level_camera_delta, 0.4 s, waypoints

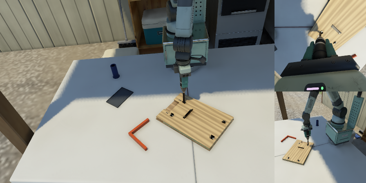R 113 734 836, -1 100 1, 7 1 -100, 36. Camera 1654, -11 67 74, 99 16 0

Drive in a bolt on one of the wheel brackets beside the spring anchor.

R498499498499500499464
